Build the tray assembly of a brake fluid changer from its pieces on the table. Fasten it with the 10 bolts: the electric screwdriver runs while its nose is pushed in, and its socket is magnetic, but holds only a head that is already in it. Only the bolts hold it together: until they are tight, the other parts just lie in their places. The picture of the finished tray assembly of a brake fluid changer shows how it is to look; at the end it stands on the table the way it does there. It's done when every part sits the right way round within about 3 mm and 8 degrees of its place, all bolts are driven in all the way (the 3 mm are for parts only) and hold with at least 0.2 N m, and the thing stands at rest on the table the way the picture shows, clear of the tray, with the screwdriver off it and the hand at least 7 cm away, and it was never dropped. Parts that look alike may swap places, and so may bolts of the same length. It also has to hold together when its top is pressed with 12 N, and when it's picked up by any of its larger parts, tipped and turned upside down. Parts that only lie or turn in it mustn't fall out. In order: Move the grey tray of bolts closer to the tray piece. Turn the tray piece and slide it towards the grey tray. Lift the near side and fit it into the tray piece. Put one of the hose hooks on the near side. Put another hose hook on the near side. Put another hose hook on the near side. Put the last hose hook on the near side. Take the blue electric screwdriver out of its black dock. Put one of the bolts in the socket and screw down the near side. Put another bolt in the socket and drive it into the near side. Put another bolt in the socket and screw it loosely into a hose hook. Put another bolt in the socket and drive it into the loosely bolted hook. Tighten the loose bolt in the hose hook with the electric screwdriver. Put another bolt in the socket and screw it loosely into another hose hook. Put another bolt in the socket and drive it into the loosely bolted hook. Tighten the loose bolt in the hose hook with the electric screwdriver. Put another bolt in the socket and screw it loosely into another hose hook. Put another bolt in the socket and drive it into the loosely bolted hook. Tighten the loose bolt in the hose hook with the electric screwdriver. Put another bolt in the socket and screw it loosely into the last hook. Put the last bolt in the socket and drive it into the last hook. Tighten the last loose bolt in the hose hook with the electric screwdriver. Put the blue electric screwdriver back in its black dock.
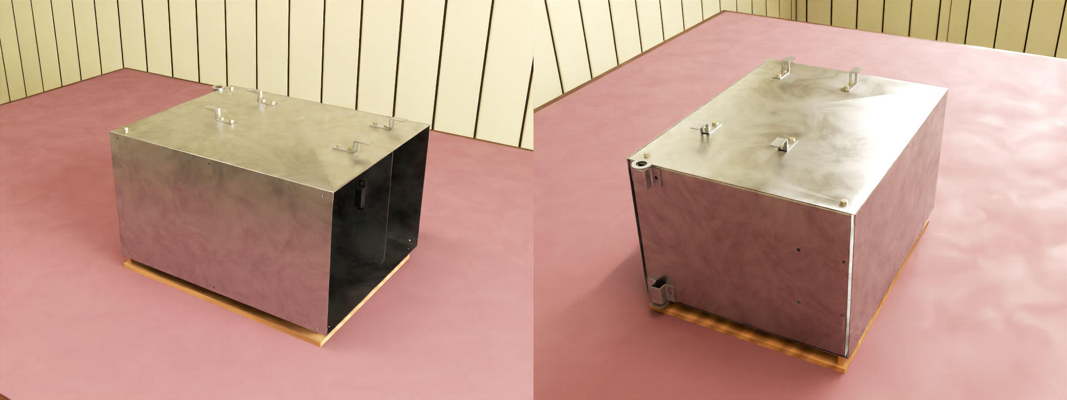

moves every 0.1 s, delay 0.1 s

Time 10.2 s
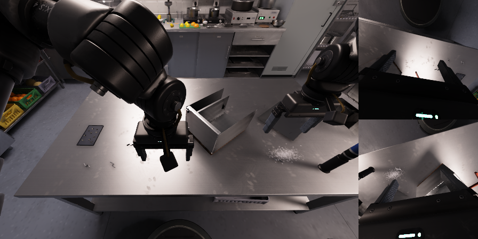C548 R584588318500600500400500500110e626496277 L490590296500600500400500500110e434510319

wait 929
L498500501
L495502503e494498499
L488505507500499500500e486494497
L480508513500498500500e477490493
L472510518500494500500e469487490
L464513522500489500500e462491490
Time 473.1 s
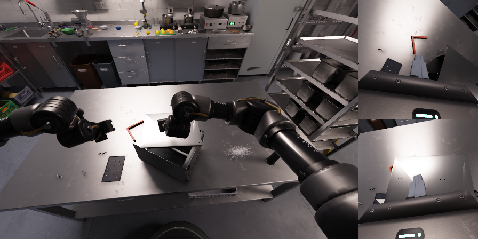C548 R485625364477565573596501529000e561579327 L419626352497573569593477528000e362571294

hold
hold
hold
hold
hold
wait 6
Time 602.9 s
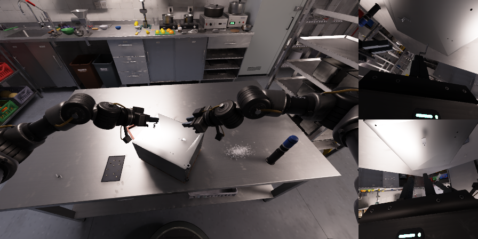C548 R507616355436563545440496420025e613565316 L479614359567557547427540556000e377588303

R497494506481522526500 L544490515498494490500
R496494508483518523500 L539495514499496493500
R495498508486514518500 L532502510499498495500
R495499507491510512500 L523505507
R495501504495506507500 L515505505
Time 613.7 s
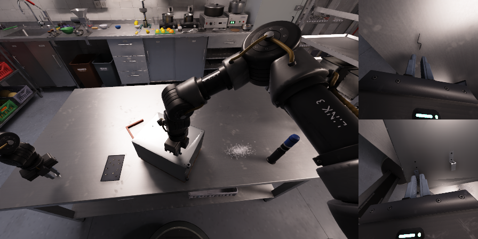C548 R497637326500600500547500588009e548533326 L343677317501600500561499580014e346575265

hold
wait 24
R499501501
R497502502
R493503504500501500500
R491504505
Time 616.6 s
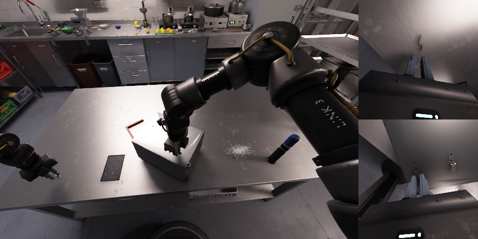C548 R496638327500600500547500588009e547533326 L342677316501600500560499580014e346575265

R491505505500501500500
R493505504
R495505502
R498505501
R500504500
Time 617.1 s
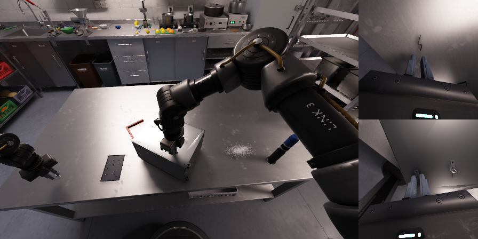C548 R493640329500600499548500588009e544536326 L342677316501600500561499580014e346575265

R501502500
R500502500
L500500500
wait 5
R501501500
R501500500
R501499500
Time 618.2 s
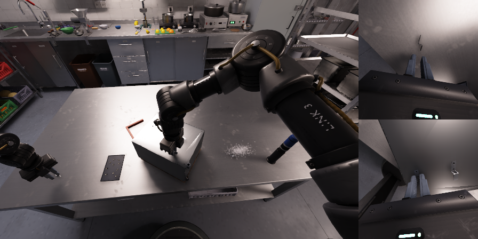C548 R492641329500600500548500588009e543536326 L342677316501600501561499580014e346575265

hold
hold
R500500500
hold
R500501500
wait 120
R501501500500500500517 L500501500
L500505501
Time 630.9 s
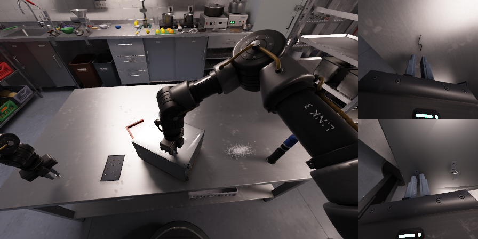C548 R492641329500600500548500588009e544536326 L342677316501600501560499580014e346575265

L499510503499501500500
L499515505499503500500
R500499501 L498517505500503500500
L499517503
R500495500 L499514500
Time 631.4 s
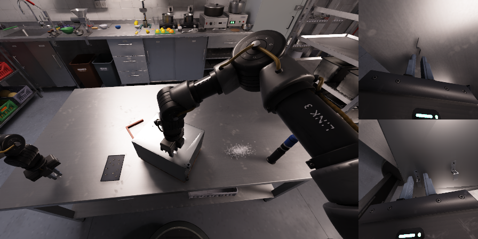C548 R493641329500600500548500588026e544536326 L341683318501600500563500578014e349579268

R500490499 L500510500
R500487499 L500505500500500501486
R501488499
R501491500 L501501500
hold
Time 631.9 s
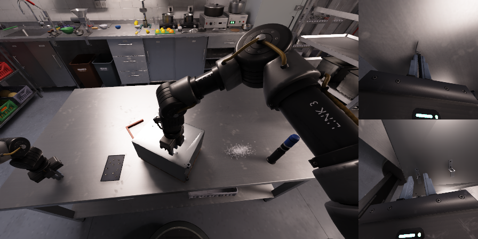C548 R493636329500600500548500588026e545533326 L341687318500600500563500578001e350581270

hold
hold
hold
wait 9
R500499500 L502497500
R501498500 L504492500
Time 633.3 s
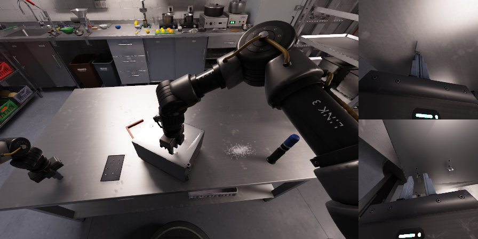C548 R493635329500600500548500588026e545532326 L342687318500600500563500578000e350581270

R502496501501501501500 L508484502500501499500
R503494502501502502500 L514475504
R503492504501503503500 L522467507501502498500
R504491505501504504500 L530463508502503497500
R505490506502505505500 L536464509502505496500
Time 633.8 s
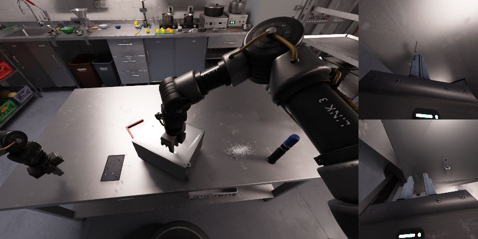C548 R494633330497600501551501586026e548531326 L349676320502600501565498576000e348577268

R506489507502506506500 L540466509502507495500e497485499
R506488509503507507500 L542469509503508494500
R507488510503508508500 L544472510504509493500
R506488510503509509500 L546475511505510493500
R506489510503509510500 L546475512505511493500
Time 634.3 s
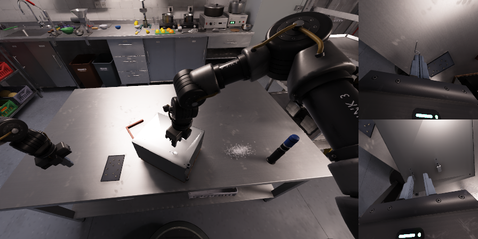C548 R496627334486599507561503579026e559529327 L369660325511599506573488567000e346570266

R506490510503509511500 L547476512505511492500
R506491510502510511500 L548477513506511492500
R505491510502510511500 L549478513507512492500
R505491509502510512500 L548478513508512492500
R505492509501509512500 L548479513508512492500
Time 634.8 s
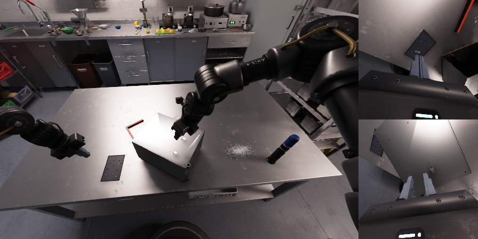C548 R499622339469594515572513568026e574530326 L393649331525596513582472549000e347570270

R505493509501509511500 L549480512509512492500
R505492510501509511500e527507495 L550480512509512492500e506500513
R505492509501509512500 L550481512510512492500
R505492510500508512500 L549481513510512492500
R504492510500508512500 L551481512511512493500
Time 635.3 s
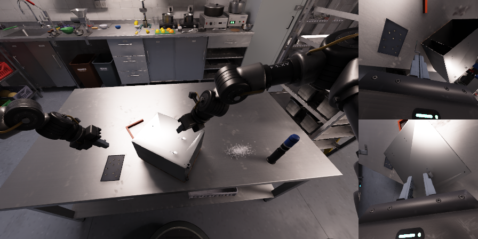C548 R502618345452585523578529555026e592535324 L421637338543588521585453522000e351571278

R504492511500508513500 L551482512511511493500
R505492512499508513500 L550483512511511493500
R505492513499508513500 L549484513511510494500
R504493514499507512500 L550484512511509494500
R503494514499507511500 L550484512511508494500
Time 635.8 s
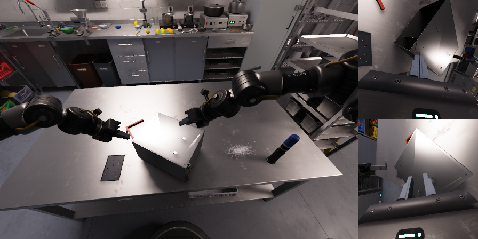C548 R504614351439573529577546544026e605544320 L446629344557578528581442497000e358575288

R502495514499506511500 L550485512511508495500
R501496513499505510500e513512495 L550486512510508495500e523508525
R501498512499504508500 L550486512510507496500
R501498510499503506500 L550487513510506496500
R500499508500503505500 L550488512509506496500
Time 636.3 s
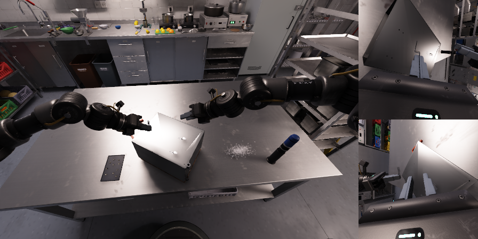C548 R504612357431564533572559537026e611550318 L471622350566567533575438476000e370580301

R499499507500502504500 L549491512507505497500
R499500506 L546493511506503498500
R499501504 L542496510504502498500
R498501502 L536499508503501499500
L528501506
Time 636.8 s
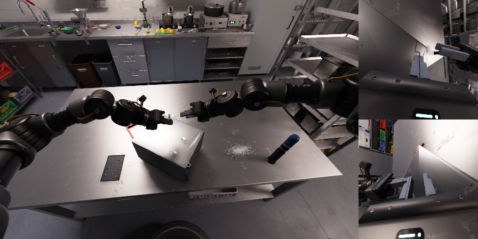C548 R504612360429562535571561535026e611552318 L492619355571562534571438466000e384584310

R499500500 L520501504
L512501503
R500501500 L507501502
hold
L501501500
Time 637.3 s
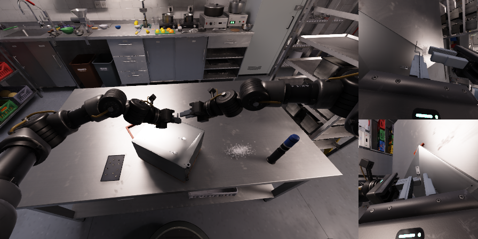C548 R504613360429562535571561535026e611552318 L500619357571562535571439465000e393585315

hold
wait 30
B500500501
R497500500 L498499500 B500500508
R489500500500498500500 L490499500500498500500 B500500523
R476500500500495500500 L476500500500495499500 B500500541
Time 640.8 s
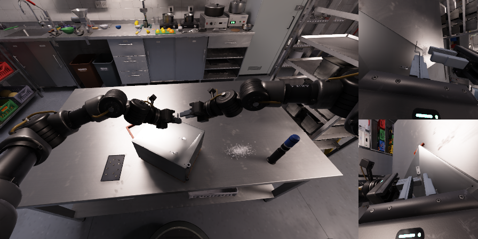C548 R503613360429562535571561536026e607552320 L500619357570562535571439466000e390585313

R464499500500494500500 L465501499500494499500 B500500555
R461499499500493500500 L463500498500494499500 B500500563
R470500498500494500500 L471499497500495500500 B500500566
R485500497 L484499497500496500500e487495492 B500500563
R499499498 L499499498 B500500556
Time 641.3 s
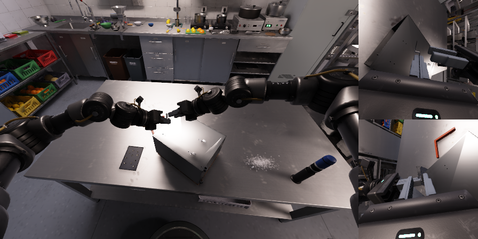C548 R489613360426562527567561543026e597553326 L486620356567561541573438473000e380585304

R511499500500502500500 L511499500500502500500 B500500543
R522500501500504500500e516496493 L522500501500504500500 B500500527
R532500502500506500500 L531500503500506501500
R536500501500507500500 L535500502500507501500
R532498500500506501500 L531498501500506500500
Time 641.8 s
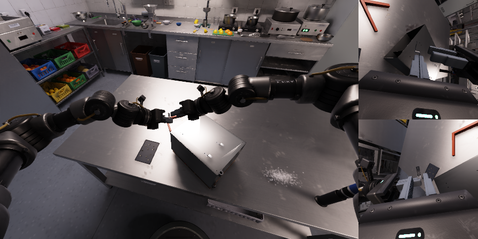C548 R495611360428562530569561539026e605550321 L492618357569561539572438470000e387584311

R519500499 L519500499500504500500e514498505
R507500499500501500500 L507500499
hold
L498502500
hold
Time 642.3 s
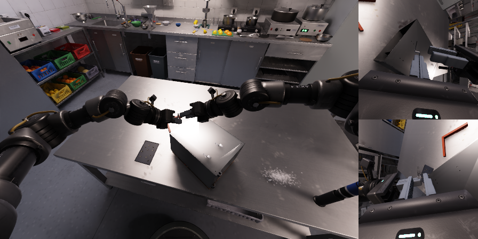C548 R504613360429561534570561535026e611552318 L501620357571561534570438465000e393585315

hold
hold
hold
hold
hold
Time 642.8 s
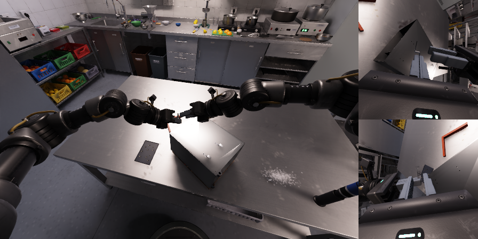C548 R504613360429561534570562536026e611552318 L500620357571561535570438465000e393585315

hold
hold
hold
hold
hold
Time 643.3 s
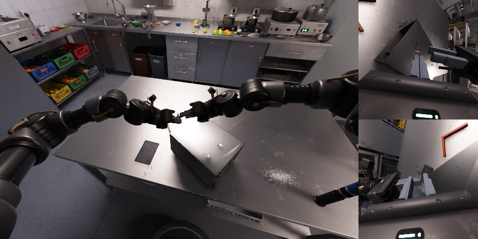C548 R504613360429561534570562536026e611552318 L500620357571561535570438465000e393585315

hold
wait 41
R498502501
R496505502
R492507503
R490509504
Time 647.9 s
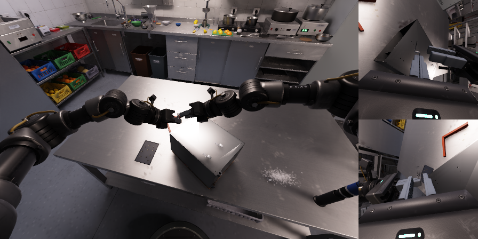C548 R503614361429561534570562536026e610553318 L500620357571561535570438465000e393585315

R490509504
R491508504
R494505503
R497503502
hold
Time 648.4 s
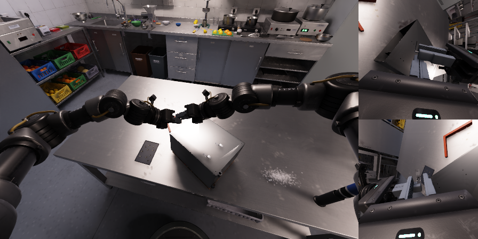C548 R498618363429561534570562536026e605556321 L500620357571561535570438465000e393585314

hold
R500500499500500500474
hold
hold
R500500500
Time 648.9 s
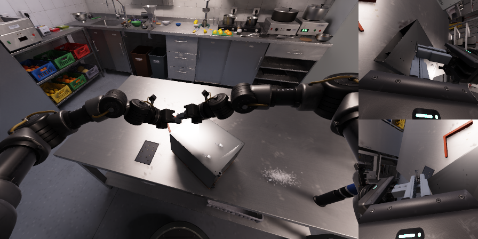C548 R498618363429561534570562535010e605556321 L500620357571561535570438465000e393585314

hold
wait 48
L500500500500500500514
hold
hold
hold
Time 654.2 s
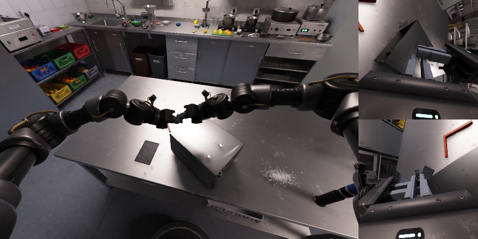C548 R498618363429561534570562535009e605556321 L500620357571561535571438465014e393585314

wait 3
L498497498
L494495497
R501499500499501500500 L486491496
R504499501497503500500 L479488494500501502512
R507499503491507500500 L469487495501503506500
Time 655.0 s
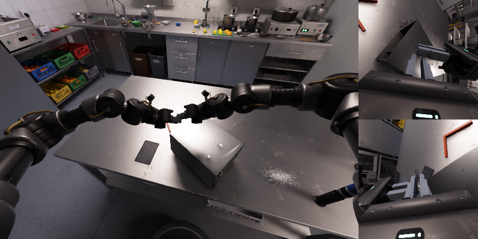C548 R499618363429562534571562534009e605556321 L497617356571561535571438465014e388583313

R510501506484512500500 L461488497501506510500
R510503508478518500500 L456492500502509515500
R509505509474523500500 L454494503502512520500
R508507509472526500500e483489507 L453497504501514524500
R507507509472528499500 L454499505500515525500
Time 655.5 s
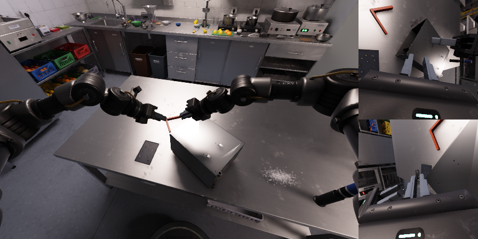C548 R503619366438572531574567491009e602552323 L476613356559576528577457453026e381567312

R506508508473530498500 L456500505500517525500e505453508
R505510506474531498500 L457502505499518524500e509451508
R504508507475532497500 L456499507497519524500e514448507
R504506507477532497500 L455499508496519523500e518451507
R505510505478533496500 L452501508495518522500e521455505
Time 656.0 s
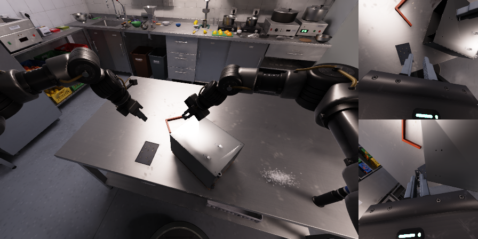C548 R506625370455586522553546429009e590552327 L454614359529595513570488430026e385544316

R504506507480534495500 L451498509494518520500e523454503
R504509506481535494500 L453500509494515517500e521461501
R504507506482536494500 L456500510496511513500e517469500
R504508505484537493500 L465500508498507508500
R503510504486537492500e462498503 L476500505499504504500
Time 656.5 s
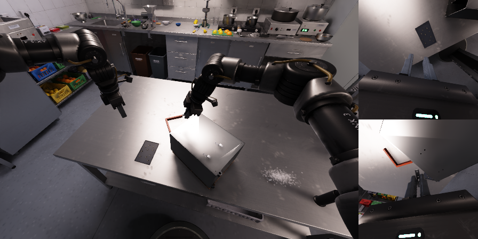C548 R508627373472595514507516402009e577550329 L432613363504600501553499415026e393527316

R503510504488536492500e460492501 L488500503e501497499
R504510505489536491500e457491500 L495500501
R504511506491535491500e455494498
R504513505493532491500
R503512504495525493500e463505495
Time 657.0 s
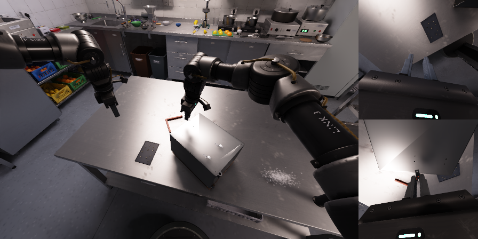C548 R510634376493600503442499418009e552550329 L426614365501600500550500413026e393526316

R502509503497516495500 Le502500501
R501508502499508497500
R501507500499503499500
hold
R501501500500500500500
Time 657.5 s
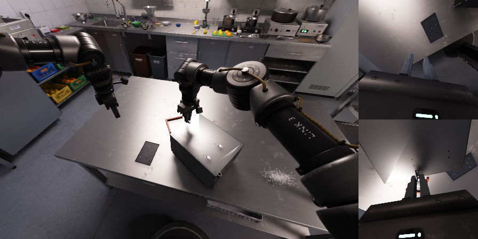C548 R511639377500600500426500432009e544553328 L426615365501600500550500413026e393527316

hold
hold
hold
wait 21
R501500499
R502500498
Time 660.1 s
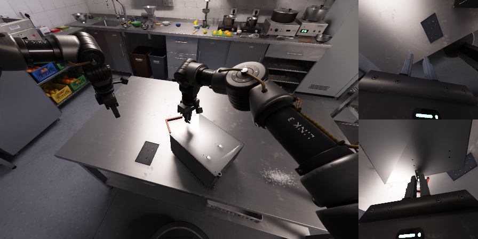C548 R511640377500600500426500432009e544553328 L426615365501600500550500414026e393527316

R505501496
R509502493
R512503492
R511504492e521495503
R508504493 Le502500501
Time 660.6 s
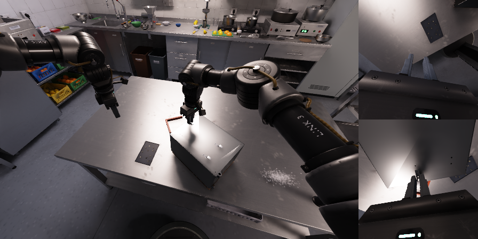C548 R515640374500600500426500432009e551553329 L426615365501600500550500414026e393527316

R505504495
R502503498
R501505499
R500503500
R500502500
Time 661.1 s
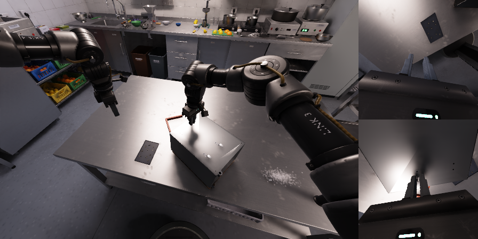C548 R516640373500600500426500432009e555550330 L426613365501600500550500414026e393524315

hold
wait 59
R500501500500500500517
hold
hold
hold
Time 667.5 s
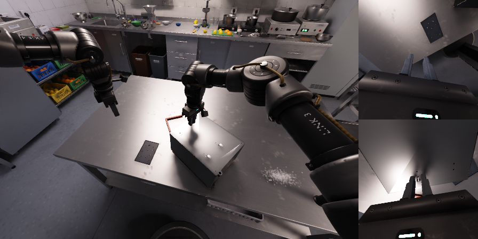C548 R516641373500600500426500432023e555550330 L426613365501600500550500414026e393524315

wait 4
R500499500
R500498500
R501494499
R503488498
R508481496
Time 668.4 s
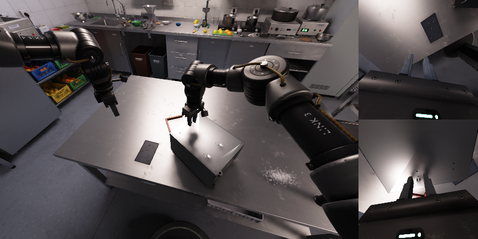C548 R517639372500600500426500432026e556549330 L426613365501600500550500414026e393524315

R515476492e523477499
R525475487500499500500
R534477481e544474496
R541482477
R545489475499498500500
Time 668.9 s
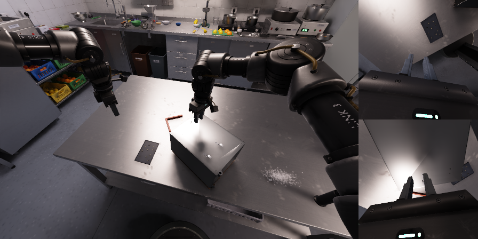C548 R528628366500600501427500432026e575538328 L426613365501600500550500414026e394524315

R546495474
R546498474499498500500e551493486
R546500473500497500500
R546502473500497500500
R546505473499497500500
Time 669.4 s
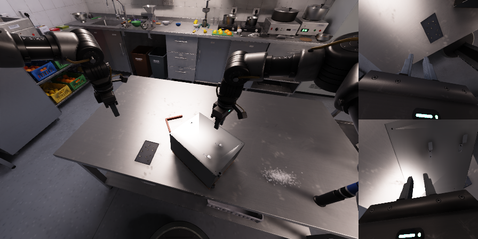C548 R548626355500600500429500429026e596535323 L426613365501600500550500414026e393525315

R546508474499497500500
R546510475
R545512476500497500500e539505475
R543514476500497500500
R543517475500497500500
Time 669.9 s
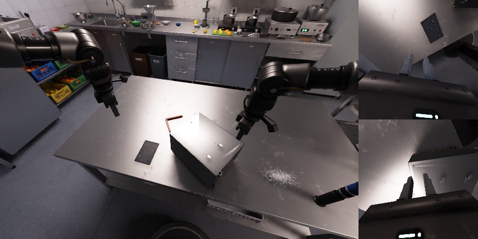C548 R574631340500600500434500425026e622538308 L426613365501600500550500414026e393525315

R542519476500497499500
R542522477499497499500
R540526477499497500500
R538529478500498500500
R535532479500498500500 L500500500
